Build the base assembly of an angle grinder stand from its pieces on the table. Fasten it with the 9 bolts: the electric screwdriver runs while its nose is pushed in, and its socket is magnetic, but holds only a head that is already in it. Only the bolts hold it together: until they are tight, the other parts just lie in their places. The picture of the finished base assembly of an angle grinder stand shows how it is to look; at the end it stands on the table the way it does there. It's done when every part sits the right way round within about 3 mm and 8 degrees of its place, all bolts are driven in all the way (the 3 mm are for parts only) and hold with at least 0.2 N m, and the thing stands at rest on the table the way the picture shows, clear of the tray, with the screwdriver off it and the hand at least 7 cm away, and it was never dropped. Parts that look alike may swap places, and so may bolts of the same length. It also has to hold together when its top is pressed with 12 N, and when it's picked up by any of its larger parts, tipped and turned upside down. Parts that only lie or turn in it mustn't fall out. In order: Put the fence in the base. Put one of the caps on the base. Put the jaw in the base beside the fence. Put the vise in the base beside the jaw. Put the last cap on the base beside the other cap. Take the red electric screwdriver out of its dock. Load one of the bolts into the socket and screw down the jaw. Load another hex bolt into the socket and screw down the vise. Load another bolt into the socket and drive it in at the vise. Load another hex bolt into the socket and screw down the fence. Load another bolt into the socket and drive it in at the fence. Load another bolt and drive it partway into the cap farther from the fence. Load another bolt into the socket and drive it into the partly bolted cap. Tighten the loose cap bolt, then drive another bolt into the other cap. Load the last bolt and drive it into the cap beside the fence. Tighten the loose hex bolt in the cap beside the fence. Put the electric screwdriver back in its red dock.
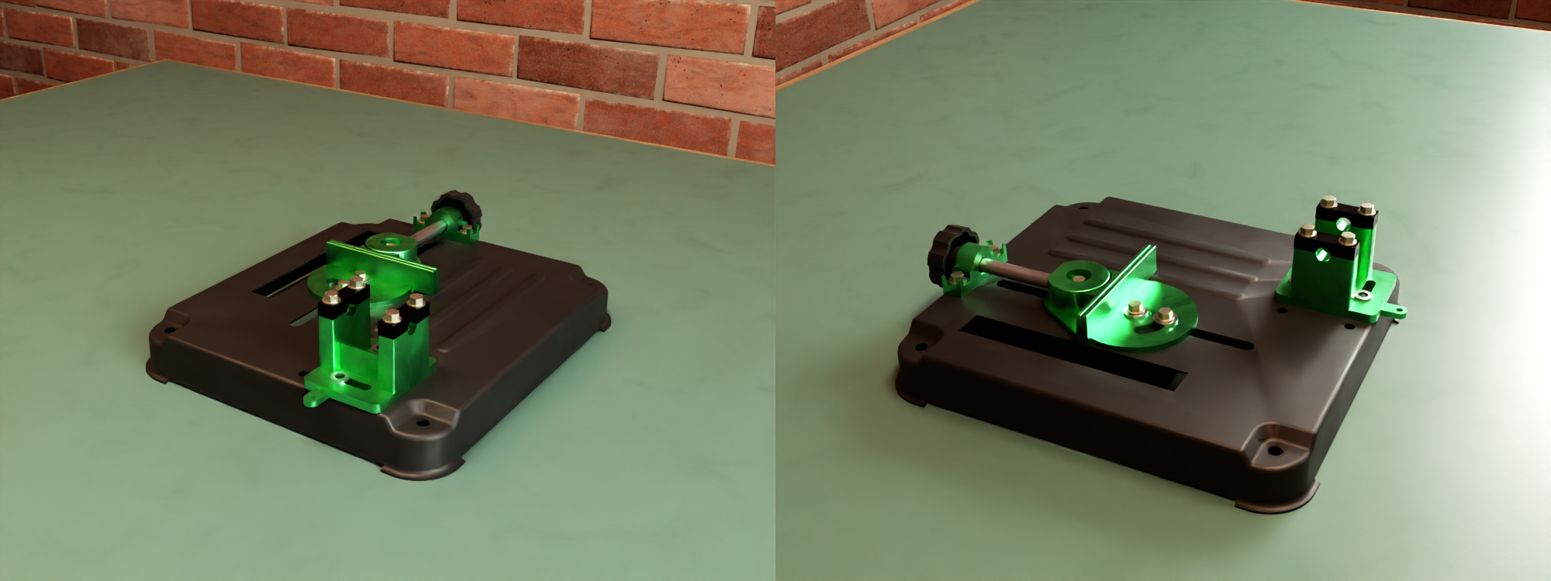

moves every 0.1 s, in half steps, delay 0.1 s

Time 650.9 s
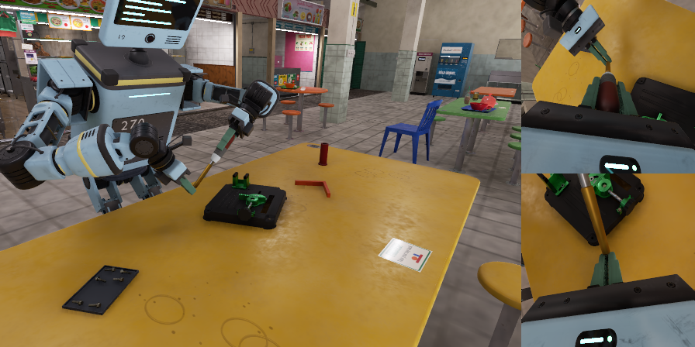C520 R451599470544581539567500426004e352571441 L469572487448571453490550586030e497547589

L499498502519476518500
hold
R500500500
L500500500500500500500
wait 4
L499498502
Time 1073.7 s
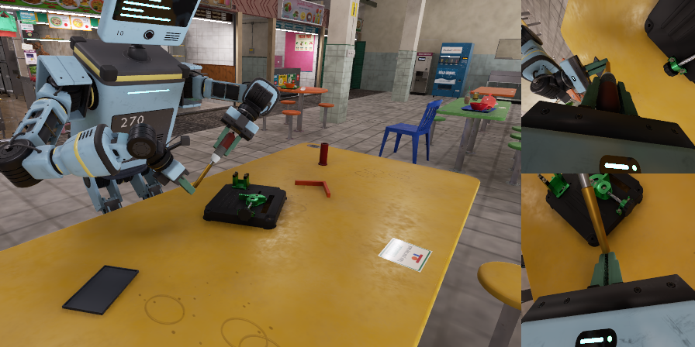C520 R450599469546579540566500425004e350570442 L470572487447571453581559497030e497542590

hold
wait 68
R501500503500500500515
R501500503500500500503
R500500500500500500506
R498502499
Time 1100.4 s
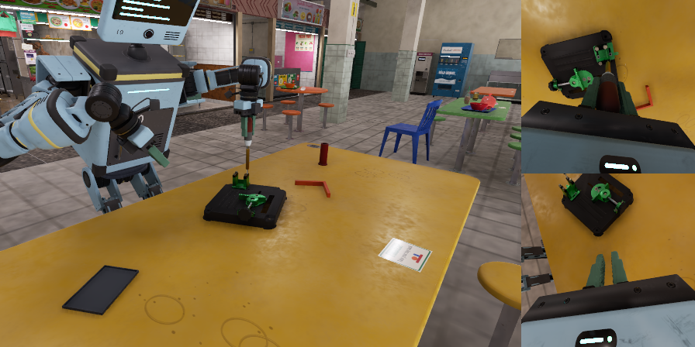C520 R436573457545580540566500425013e339557437 L489573545499600501562500578030e499518622

hold
hold
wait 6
L500500500
L500502500
L500504500
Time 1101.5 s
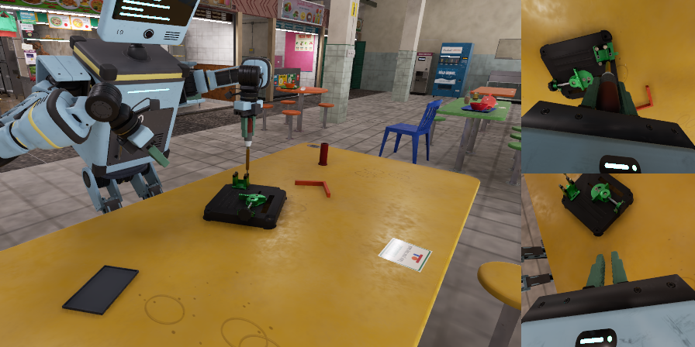C520 R436573457545580540566500425013e339557437 L489574545499600501562500578030e499518622

L500506500
L500506500
L500506500
L500504500
L500504500
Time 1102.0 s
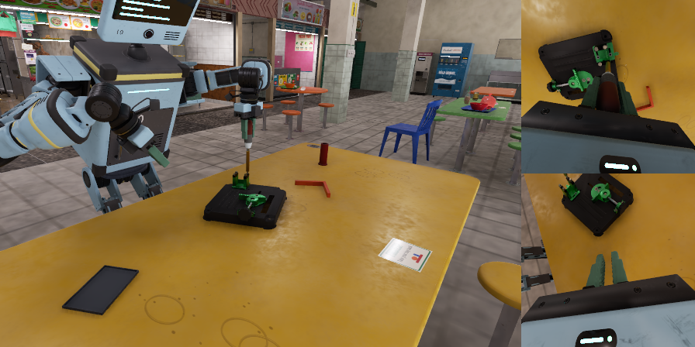C520 R436573457545580540566500425013e339557437 L489576545499600501562500578030e500519621

hold
L497502501
hold
L498502499500500500500
hold
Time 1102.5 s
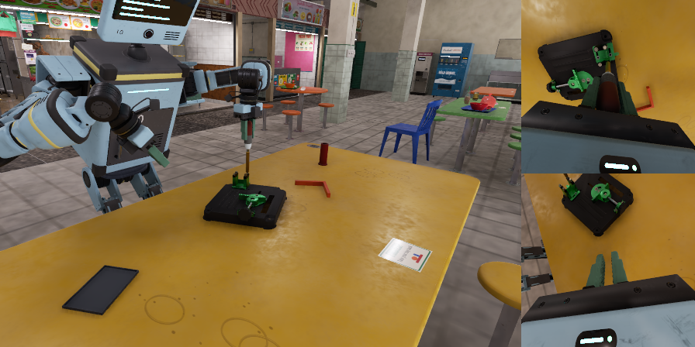C520 R436573457545580540566500425013e339557437 L489577545499600501562500578030e500519621

L500502500
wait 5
L500504500
L500506500
L500510500
L501512498
L501512498
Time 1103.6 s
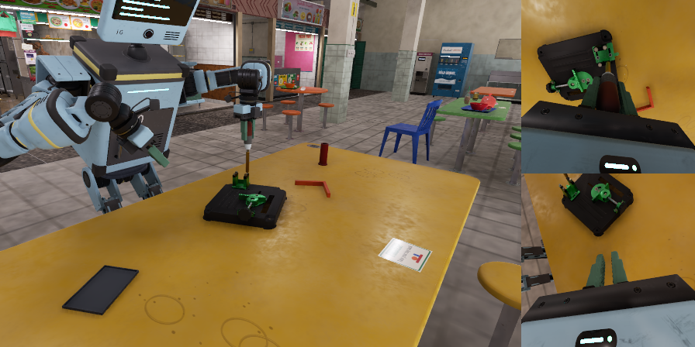C520 R436573457546580540566500425013e339557437 L489577545500600501562500578030e500520621

L500512500
hold
hold
hold
L500510500
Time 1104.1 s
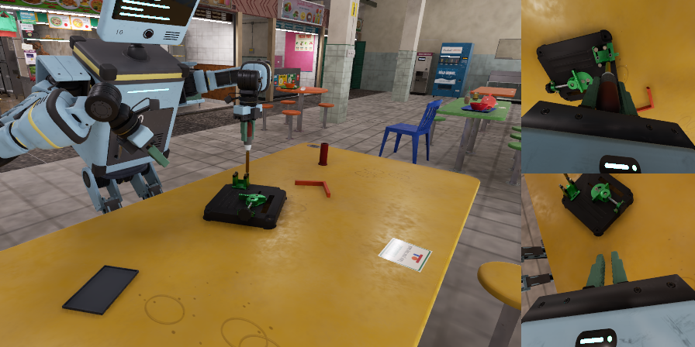C520 R436573457546580540566500425013e339557437 L489578545500600501562499578030e500520621

hold
hold
L500510500
hold
L500510500
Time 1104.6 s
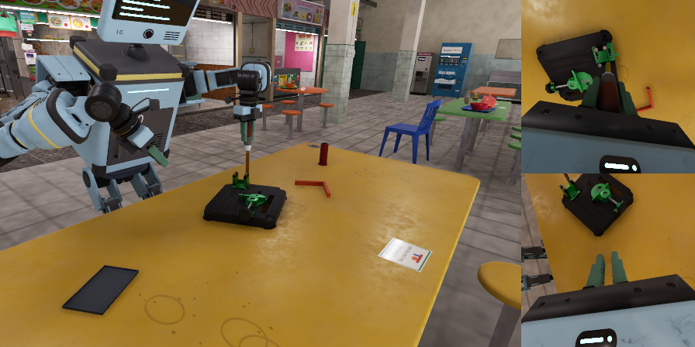C520 R436573457545580540566500425013e339557437 L489578545500600501562499578030e500520621

hold
L502510501
Le499498502
Re501508498 L500510500
Le500500500
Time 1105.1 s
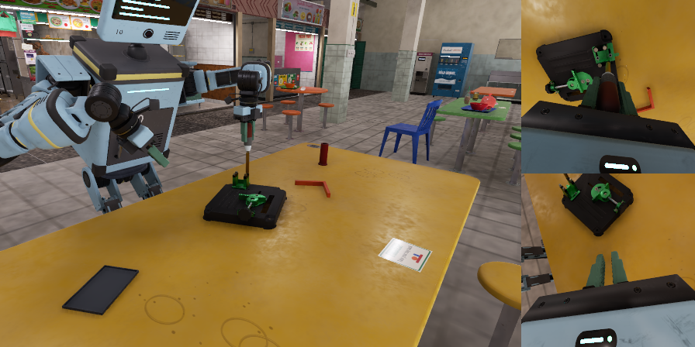C520 R436572457546579540566499425013e339557437 L489578546500600501562500578030e500520621

Re504508498
Le500496500
L500512500
L500508500
hold
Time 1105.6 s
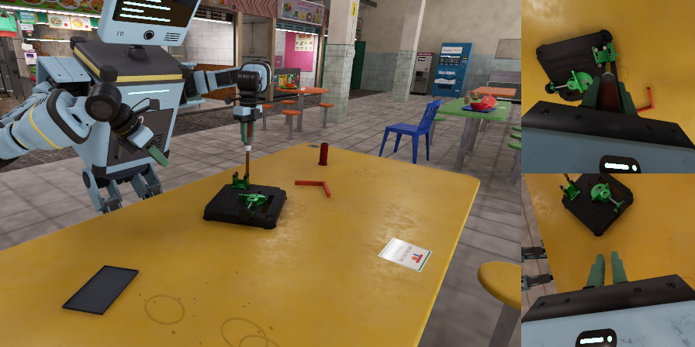C520 R436573457546579540566500425013e339558437 L489579545500600501562500578030e500520621

L501510498
hold
hold
hold
hold
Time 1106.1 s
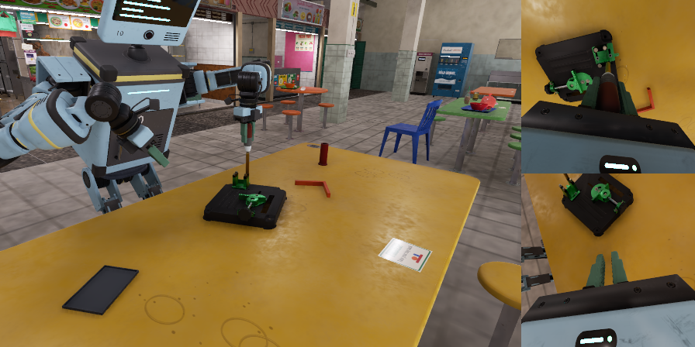C520 R436573457546580540566500425013e339558437 L489579545500600501562499578030e500520621

hold
hold
hold
hold
L500502500
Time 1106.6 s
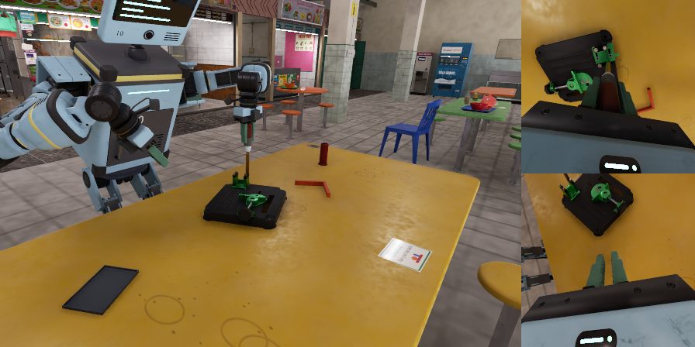C520 R436573457546580540566500425013e339558437 L489579545500600501562499579030e500520621

L500498500
L500496500
L500496500
hold
hold
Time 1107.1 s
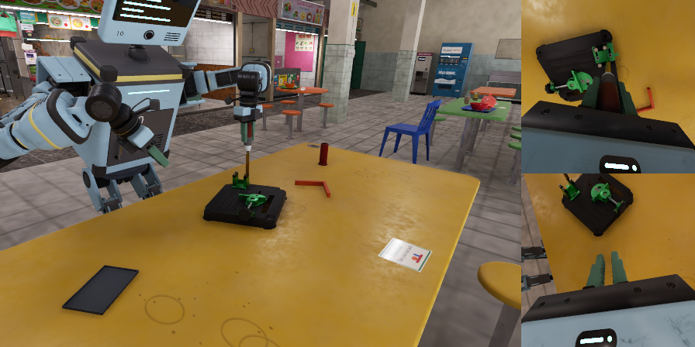C520 R436573457545580540566500425013e339558437 L489579545499600501562500578030e500520621

hold
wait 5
L500494500
L500490500
L500484500
L500480500
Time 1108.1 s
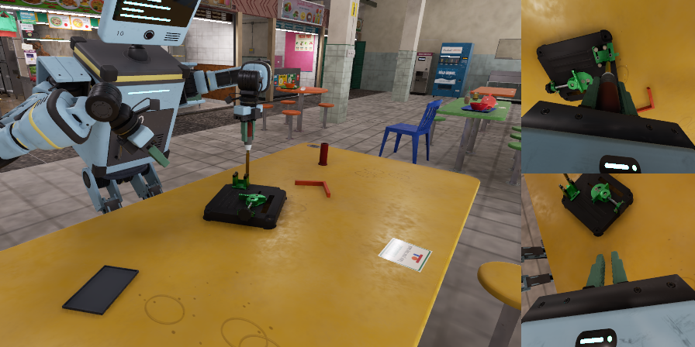C520 R436573457545580540566500425013e339558437 L489577545499600501562500578030e500519621

L498480496
L498480489
L493486481
L492494473
L492500476
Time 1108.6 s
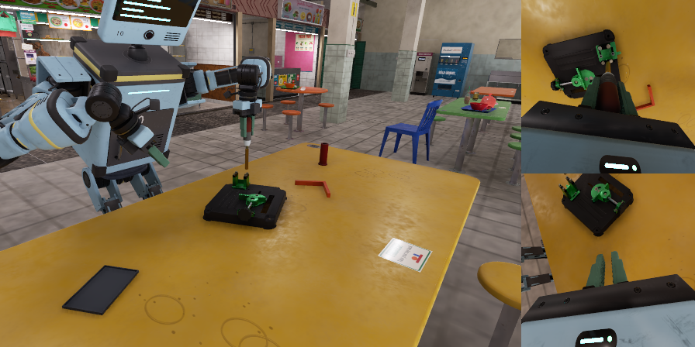C520 R436573457545580540566500425013e339558437 L488573541499600501562500578030e499517617

L496502485
L499502494
L501504498
L500504500
hold
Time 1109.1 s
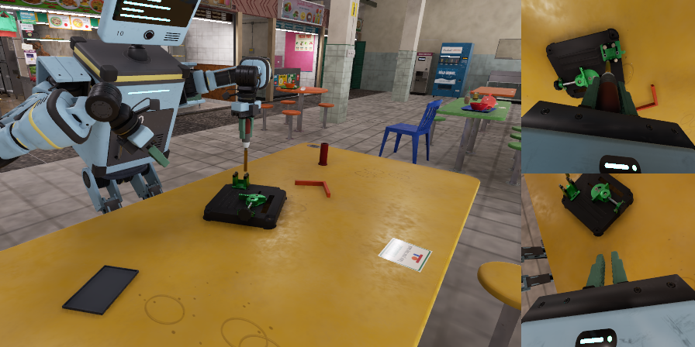C520 R436573457545580540566500425013e339558437 L487574539499600501562500578030e499518615

L500502500
hold
L500500500
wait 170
L500500500
L500502500
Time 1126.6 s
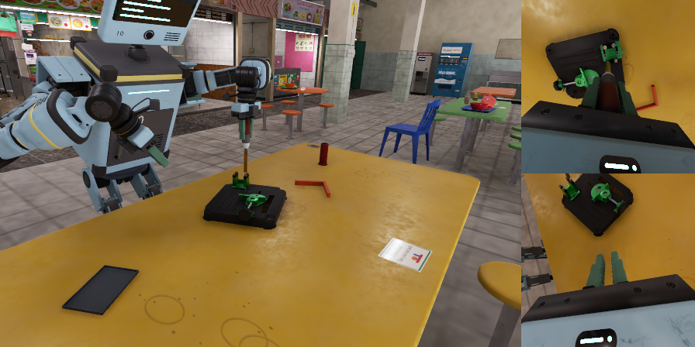C520 R436573457545580540566500425013e339558437 L487575539499600501562500578030e500518615

L500504500
L501504498
L501504498
L498504499
L500502500
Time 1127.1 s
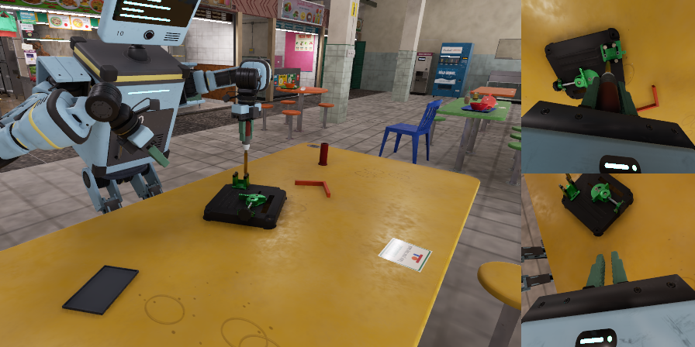C520 R436573457545580540566500425013e339558437 L487576539499600501562500578030e500519615

L500502500
hold
L500502500500508500500
L501500498498534499500e500498500
L501500498498558499500
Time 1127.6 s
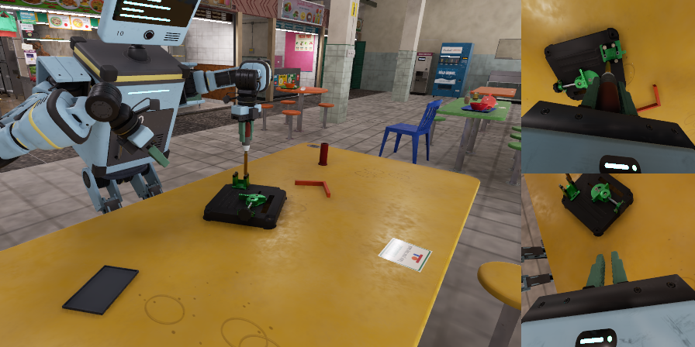C520 R436573457545580540566500425013e339558437 L487577539499600501571500571030e500519615

L502502501498568499500
L502502501497568501500
L502502501499568502500e501502503
L500502500500568500500
L500502500498568499500
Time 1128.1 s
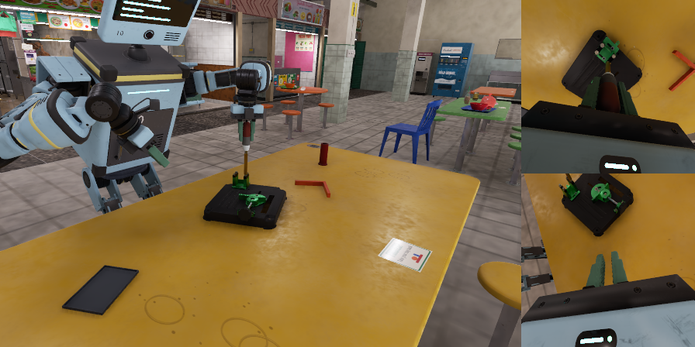C520 R436573457545580540566500425013e339558437 L488577539499600501599500513030e500520615

L501502498498568499500
L501502498500568500500
L501502498500558500500e500502500
Re500502500 L501502498499532502500
L501502498499510502500e501498503
